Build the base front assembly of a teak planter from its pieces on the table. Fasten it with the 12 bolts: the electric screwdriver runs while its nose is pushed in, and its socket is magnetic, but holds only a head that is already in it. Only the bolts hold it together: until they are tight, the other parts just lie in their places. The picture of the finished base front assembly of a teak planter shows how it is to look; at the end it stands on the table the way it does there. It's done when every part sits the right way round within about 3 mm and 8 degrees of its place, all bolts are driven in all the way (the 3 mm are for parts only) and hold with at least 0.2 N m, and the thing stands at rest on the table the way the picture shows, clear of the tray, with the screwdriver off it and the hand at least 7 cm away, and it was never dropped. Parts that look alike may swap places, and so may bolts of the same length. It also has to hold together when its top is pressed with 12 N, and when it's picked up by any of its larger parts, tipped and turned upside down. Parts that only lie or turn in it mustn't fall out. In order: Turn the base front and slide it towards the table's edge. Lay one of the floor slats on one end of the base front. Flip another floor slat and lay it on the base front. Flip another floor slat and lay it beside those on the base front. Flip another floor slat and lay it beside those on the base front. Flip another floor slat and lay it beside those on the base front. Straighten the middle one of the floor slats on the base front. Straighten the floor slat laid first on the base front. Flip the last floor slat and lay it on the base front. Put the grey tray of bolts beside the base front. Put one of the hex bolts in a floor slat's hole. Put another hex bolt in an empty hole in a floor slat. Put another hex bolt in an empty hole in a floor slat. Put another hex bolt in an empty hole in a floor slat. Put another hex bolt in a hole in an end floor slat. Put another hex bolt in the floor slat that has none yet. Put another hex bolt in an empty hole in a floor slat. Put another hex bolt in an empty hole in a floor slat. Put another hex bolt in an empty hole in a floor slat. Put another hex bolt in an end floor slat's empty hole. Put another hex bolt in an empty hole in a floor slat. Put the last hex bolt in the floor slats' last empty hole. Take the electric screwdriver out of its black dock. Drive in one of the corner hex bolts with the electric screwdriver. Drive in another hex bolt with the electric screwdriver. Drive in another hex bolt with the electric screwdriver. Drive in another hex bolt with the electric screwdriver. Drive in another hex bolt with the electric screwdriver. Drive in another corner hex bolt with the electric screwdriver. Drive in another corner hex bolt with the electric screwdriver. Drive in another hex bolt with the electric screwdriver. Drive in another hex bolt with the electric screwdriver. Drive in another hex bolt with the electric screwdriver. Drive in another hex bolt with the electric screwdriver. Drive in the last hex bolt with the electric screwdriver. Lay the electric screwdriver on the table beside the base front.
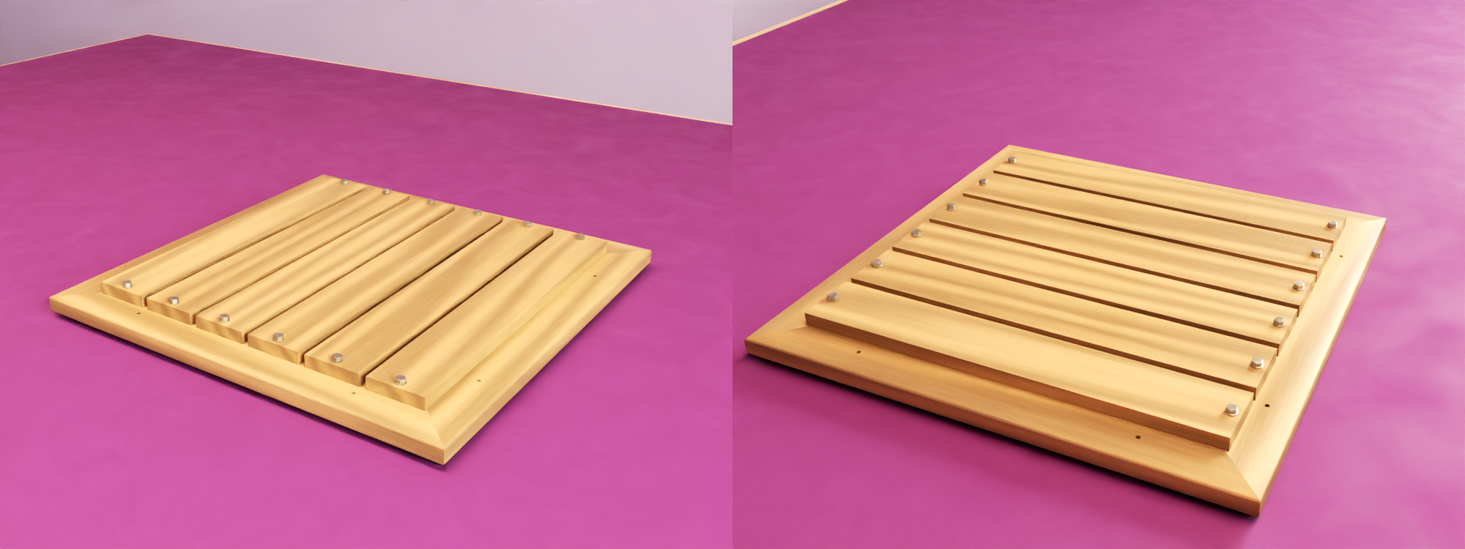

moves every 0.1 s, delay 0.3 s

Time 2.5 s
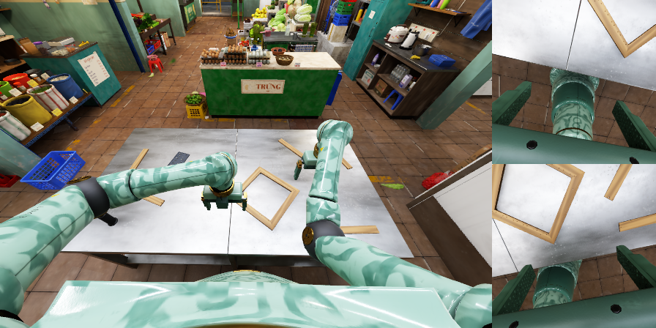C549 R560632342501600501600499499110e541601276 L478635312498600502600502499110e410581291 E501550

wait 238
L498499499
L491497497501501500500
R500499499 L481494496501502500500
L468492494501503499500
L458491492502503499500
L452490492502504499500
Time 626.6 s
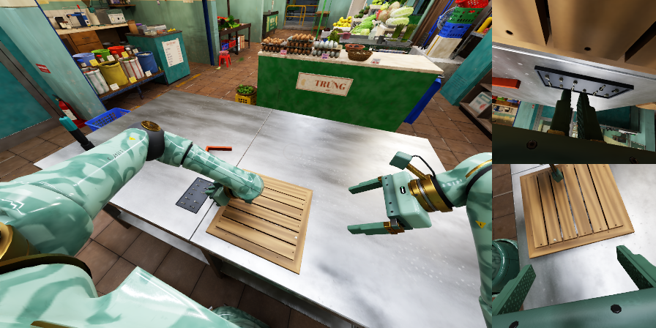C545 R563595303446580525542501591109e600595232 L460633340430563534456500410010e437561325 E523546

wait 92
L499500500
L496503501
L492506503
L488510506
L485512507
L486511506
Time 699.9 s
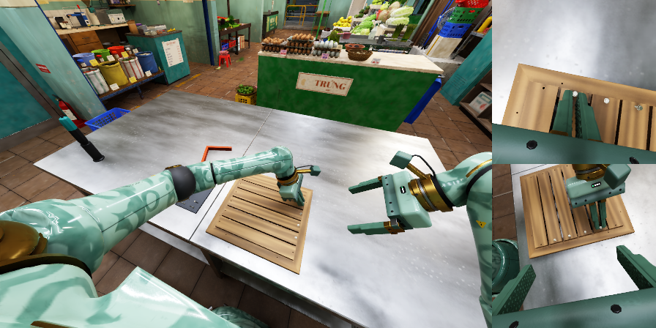C545 R563595303446580525542501591109e600595232 L548633329550585486462507408006e452585312 E523546

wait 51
L500499500500500500514
L500499500500500500504
L500497500
L500495500
L499490500
L498485500501500501500
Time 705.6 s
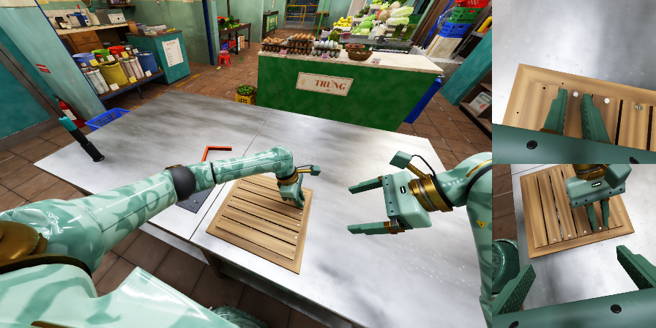C545 R563595303446580525542501591109e600595232 L548633329550585485462507408010e452585313 E523546

L490484500502500504500
L477490501504500508500
L463495504506500513500
L452501506508500518500
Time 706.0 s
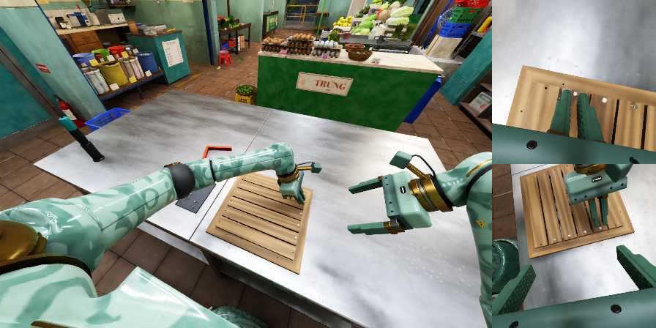C545 R563595303446580525542501591109e600595232 L548628329549586486462507408010e451582314 E523546

L445503507509500521500
L441504506509500523500
L440503505509500523500
L439501505510500523500
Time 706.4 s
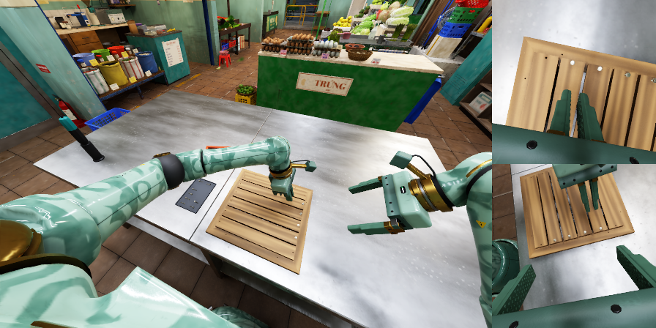C545 R563595303445580525542501591109e600595232 L534627330534594494461508408010e444578318 E523546

L439500505510500523500
L441499505509500523500
L443499506508500523500
L443500506508500524500
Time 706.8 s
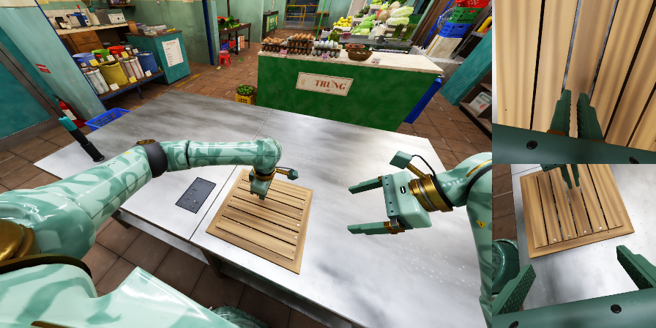C545 R563595303445580525542501591109e600595232 L506628333499600509458508409010e433569322 E523546

L442501506509500524500
L442501505509500524500
L443500506509499523500e493491501
L445499507509499523500
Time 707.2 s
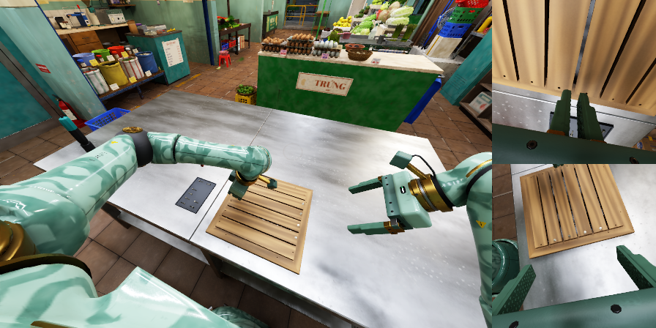C545 R563595303445580525542501591109e600595232 L485629335472594520457506410010e429563323 E523546

L451501506508499521500
L460505505506500517500
L472508503504500512500
L485509500502500507500
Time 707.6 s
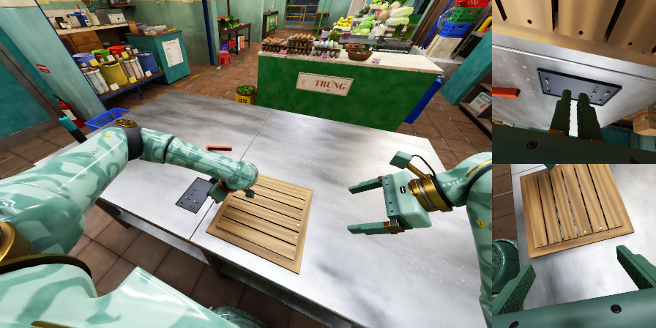C545 R563595303446580525542501591109e600595232 L459629338440574532456503410010e425558324 E523546

L495507499
hold
hold
hold
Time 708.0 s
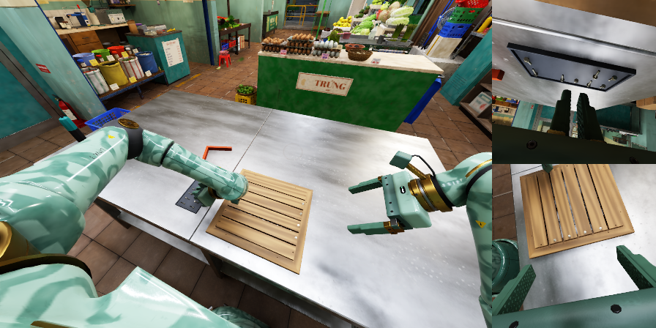C545 R563595303446580525542501591109e600595232 L449633339430563535455500411010e426560323 E523546

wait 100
L498501501
L494504502500499500500
L490507503500498500500
L487510505
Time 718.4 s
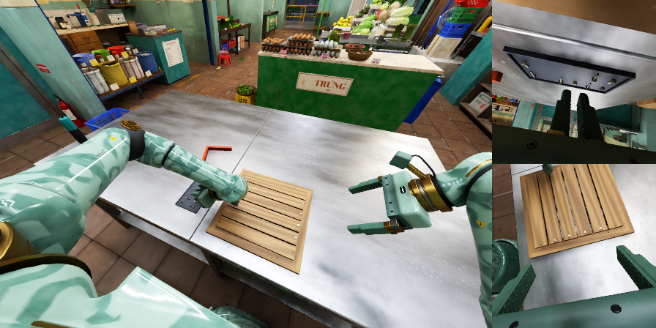C545 R563595303446580525542501591109e600595232 L448633339430563535455500411010e425560323 E523546

L486511506500498499500
L487510505e487511493
L491507504
L494504502
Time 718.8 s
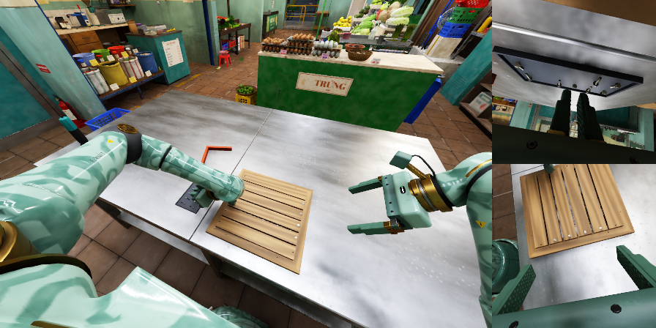C545 R563595303446580525542501591109e600595232 L445636340430562534457500410010e423562322 E523546

L497502501
hold
hold
hold
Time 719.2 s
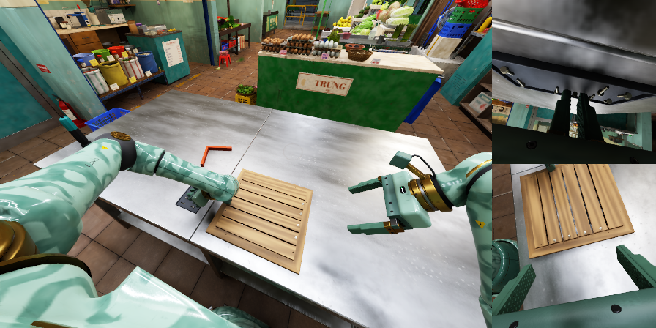C545 R563595303446580525542501591109e600595232 L441639342429563533458500409010e418565320 E523546

L500501499500500500490
hold
hold
hold
hold
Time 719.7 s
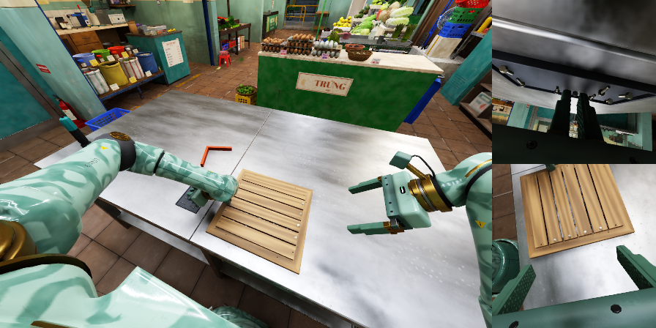C545 R563595303446580525542501591109e600595232 L440639342429562533458500409006e419565320 E523546

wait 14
L500499499
L500495499
L501489498
L503483497499500499500
L511482493498500495500
L523486487495499490500
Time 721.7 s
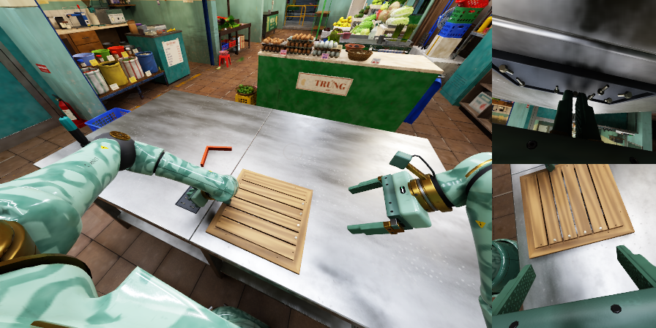C545 R563595303446580525542501591109e600595232 L440639342429563533458500409006e418565320 E523546

L535492479493499486500
L544496474491499483500
L546498472491499481500
L545499472491499480500e503508499
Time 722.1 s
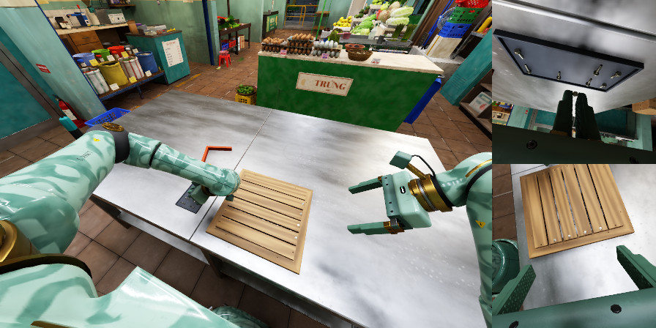C545 R563595303446580525542501591109e600595232 L448632338436571529459500409006e418559322 E523546

L543499472491499480500
L544499473490499480500
L546498472490499480500
L548498470490499479500
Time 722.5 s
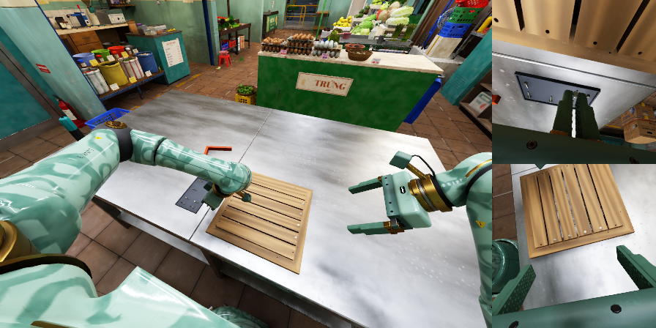C545 R563595303446580525542501591109e600595232 L467631326458589519460500408006e421561322 E523546

L549497468490499479500e506519494
L550497469490499479500
L549497472490499479500
L546496473490499480500
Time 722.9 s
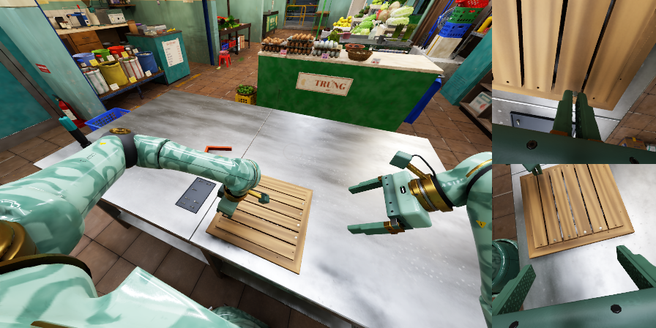C545 R563595303446580525542501591109e600595232 L487630315485599505461499408006e424567321 E523546

L546495473491499480500
L550496470491499479500
L550497470491499480500
L545498474491499481500
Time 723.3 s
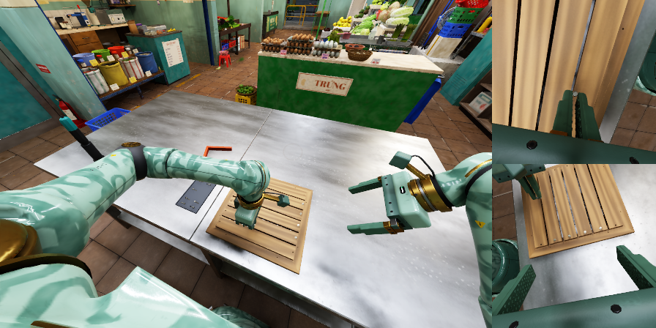C545 R563595303446580525542501591109e600595232 L507628303514599491462497408006e428575318 E523546

L535501480493499484500
L521507486495499489500e502523485
L511511492
L504511497499500498500
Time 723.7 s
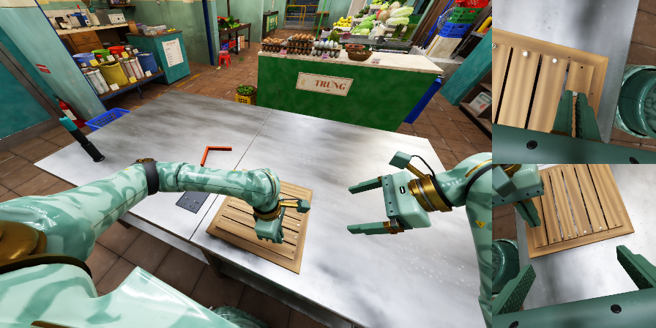C545 R563595303446580525542501591109e600595232 L527627292540590480462496408006e433585313 E523546

L501507499500500499500
hold
hold
hold
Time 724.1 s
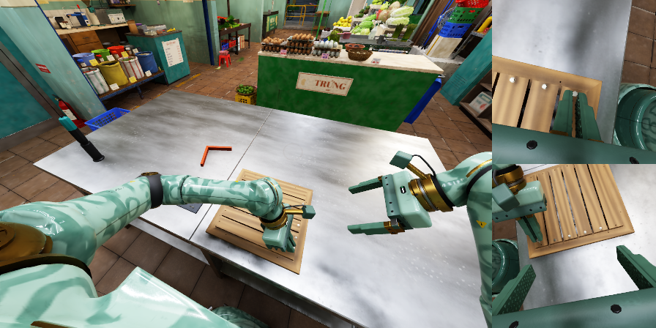C545 R563595303446580525542501591109e600595232 L531630289546586477462495408006e433590309 E523546

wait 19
L500500499
hold
L501501499501500500500
L501501499502500499500
L501502498502500499500
L500502498
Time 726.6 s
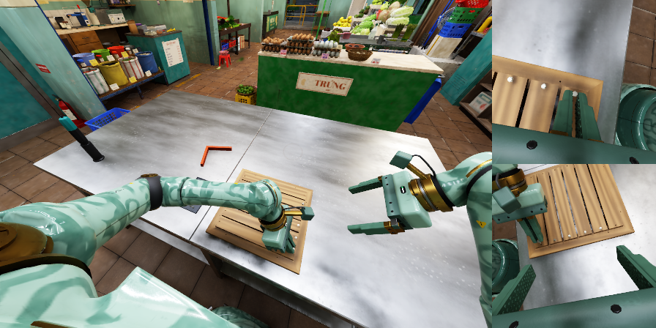C545 R563595303446580525542501591109e600595232 L531631289546586477462496408006e434590309 E523546

L500502498
L500501499501500500500
L500501499
hold
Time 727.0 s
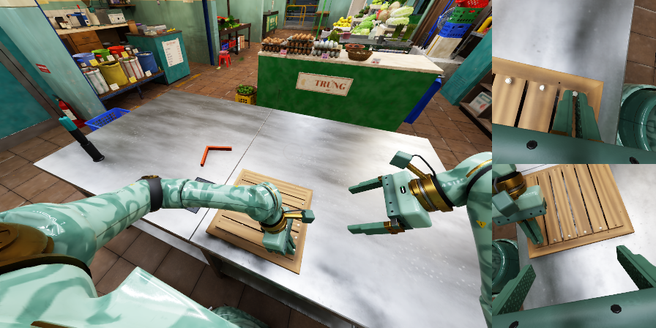C545 R563595303446580525542501591109e600595232 L531632288547586479462498407006e434591308 E523546

L500501500
L500501500
L499501499
L499501499
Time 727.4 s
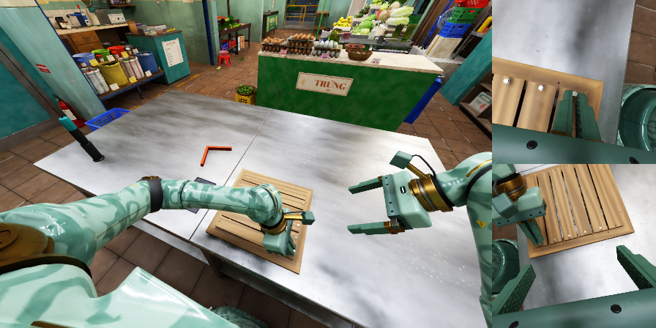C545 R563595303446580525542501591109e600595232 L531632288547586480462499407006e434591308 E523546

hold
hold
hold
hold
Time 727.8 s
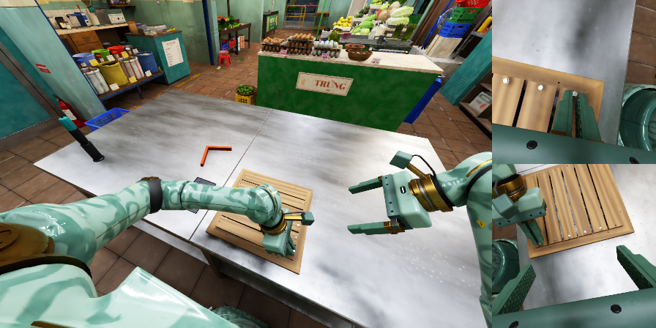C545 R563595303446580525542501591109e600595232 L531633288547586480462499407006e433592308 E523546

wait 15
L500500499500500500515
L500500499500500500504
hold
hold
hold
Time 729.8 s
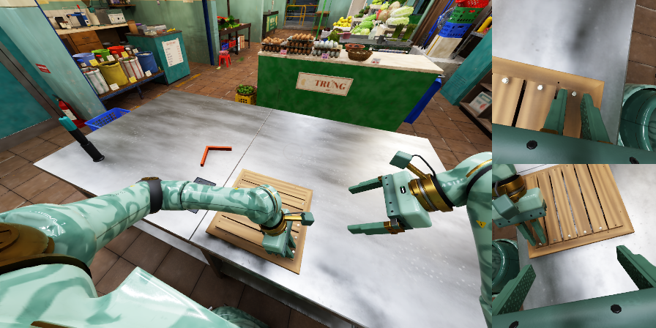C545 R563595303446580525542501591109e600595232 L531633288547586480462499407018e434592308 E523546

L500498500
L500495500
L500490500
L499485500
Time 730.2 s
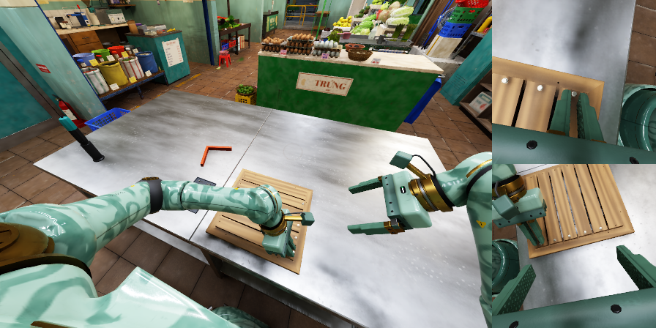C545 R563595303446580525542501591109e600595232 L531633288547586480462499407010e434592308 E523546

L494486505501500503500
L487490512503500508500
L478495520505500513500
L469498528508501518500
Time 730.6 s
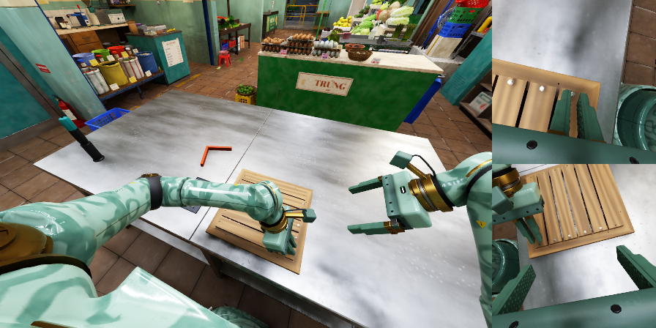C545 R563595303446580525542501591109e600595232 L531628289546587480462499407010e434589310 E523546

L461501535509501522500
L458502538510500524500
L458502539511500524500
L460502538510501523500
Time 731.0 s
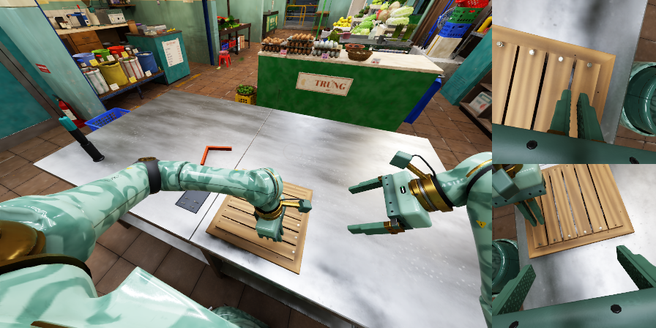C545 R563595303446580525542501591109e600595232 L518627300524596489462499408010e434578317 E523546

L462502536509501523500e505480508
L463501536510500523500
L462500537511500523500
L459498539511500524500
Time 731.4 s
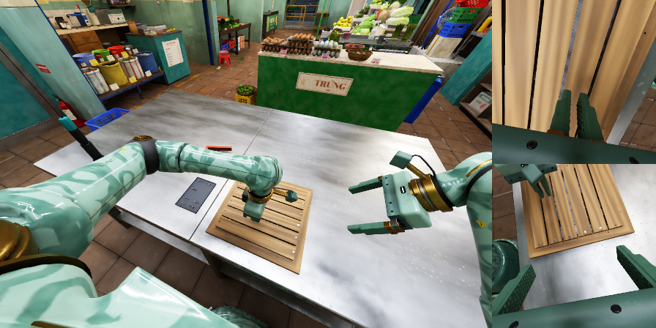C545 R563595303446580525542501591109e600595232 L501628316491600503462499408010e434567322 E523546

L459498539510501524500
L461498538510501523500
L463498537510500522500
L464498537510500522500e509497501
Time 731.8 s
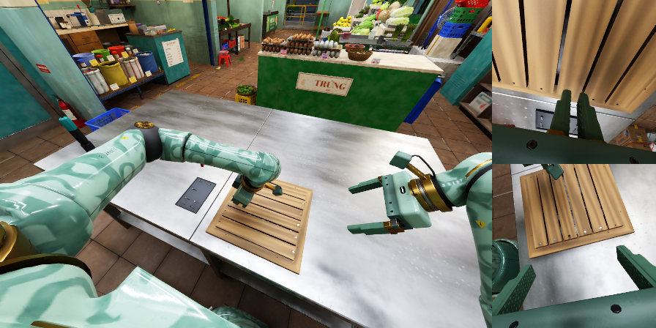C545 R563595303446580525542501591109e600595232 L484628332459590517461500408010e437560325 E523546

L467502532509501520500
L473507525507501516500
L484509516505500510500
L493510507
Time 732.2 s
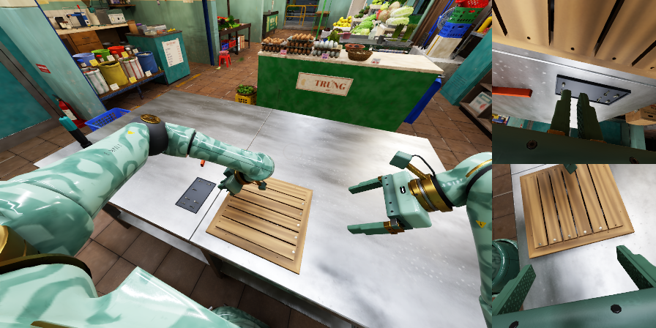C545 R563595303446580525542501591109e600595232 L469628347434570528461500408010e440558325 E523546

L498507501501501501500
hold
hold
hold
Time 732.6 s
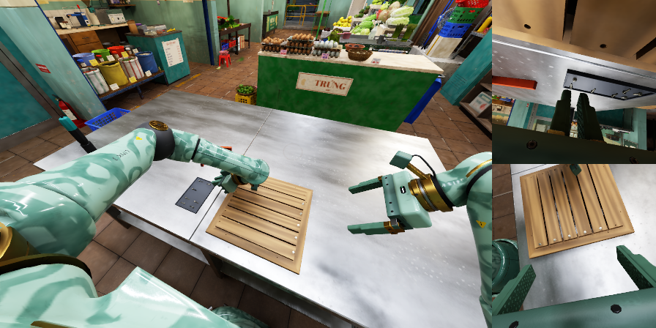C545 R563595303446580525542501591109e600595232 L465632351428563530461500408010e442561324 E523546

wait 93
L497501501
L494503503
L489506504500499500500
L485508505
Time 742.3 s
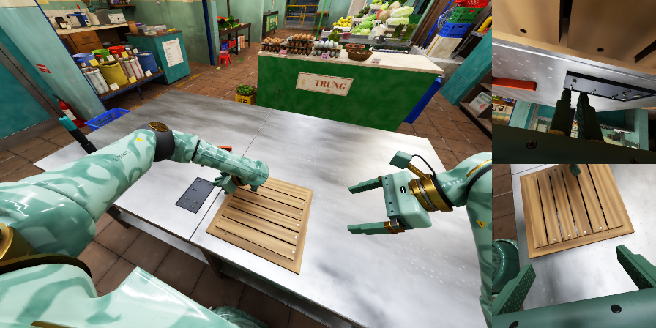C545 R563595303446580525542501591109e600595232 L465632351429563531460500408010e441562324 E523546

L485508506501499500500
L487508505
L491506503
L495503501500500499500
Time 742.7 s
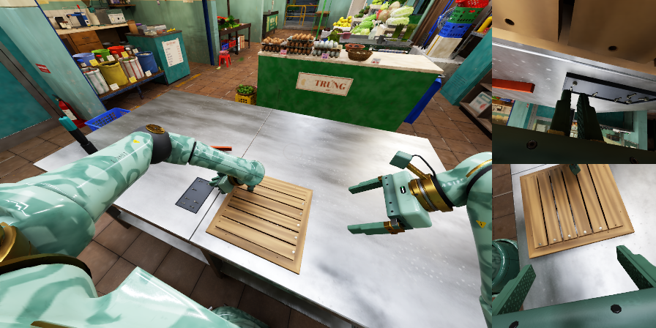C545 R563595303446580525542501591109e600595232 L460635353428563530461500408010e437564324 E523546

L498501499
L499500498
L499500496
L499499495
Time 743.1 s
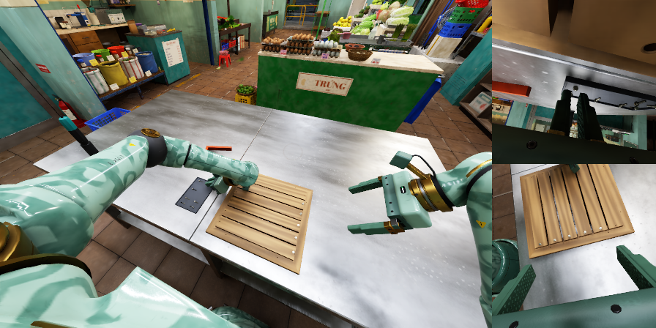C545 R563595303446580525542501591109e600595232 L457637354429563530462501408010e435565323 E523546

L499499496
L499500497
L500500498
L502499498
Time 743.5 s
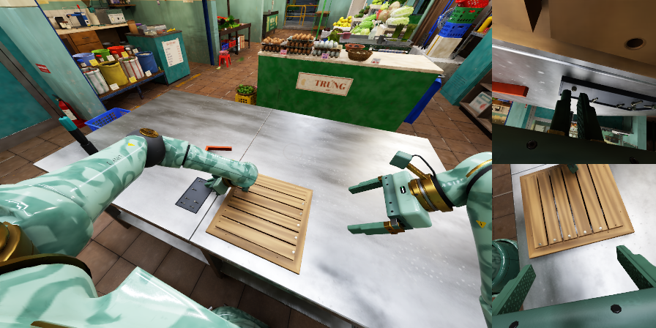C545 R563595303446580525542501591109e600595232 L456638353429563530462501408010e435565323 E523546

L506496497500501500500
L509493496500503500500
L512490494500507501500
L515488492500511501500
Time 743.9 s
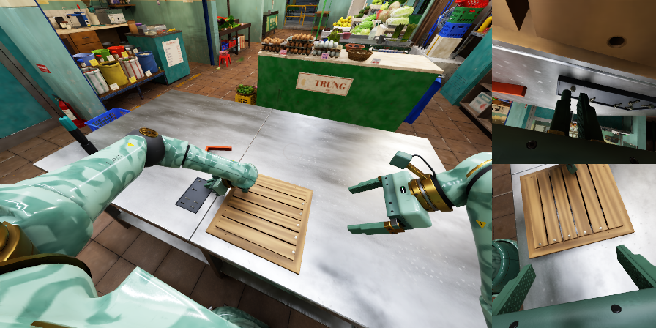C545 R563595303446580525542501591109e600595232 L457637352429563530462501408010e435564323 E523546

L514490492500510501500
L510494495500508501500
L505498497
hold
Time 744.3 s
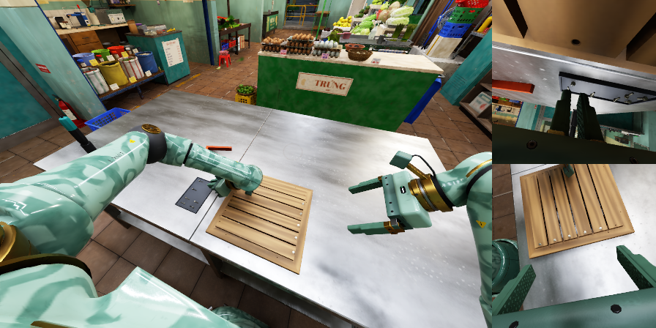C545 R563595303446580525542501591109e600595232 L462633349432563538451501413010e437562324 E523546

hold
hold
hold
hold
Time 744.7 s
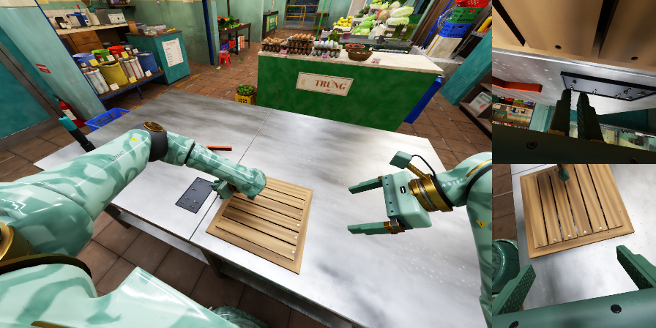C545 R563595303446580525542501591109e600595232 L464633348434562542447500415010e438561324 E523546

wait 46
L499500500
L496502502500499499500
L492505504500498499500
L488509506500497500500e490510496
L487511508500497500500
L487510507500497499500
L490508506500498499500
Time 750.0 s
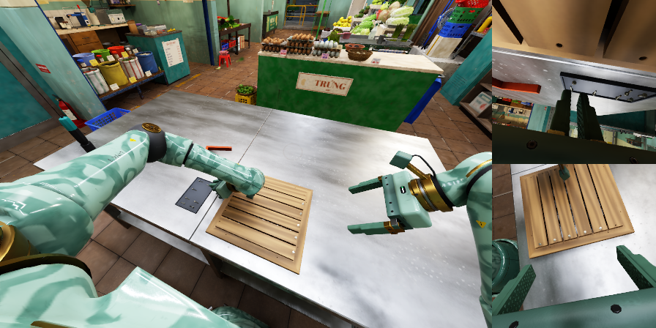C545 R563595303446580525542501591109e600595232 L462634349433563540449501414010e436564324 E523546

L494505504
L496504502
hold
hold
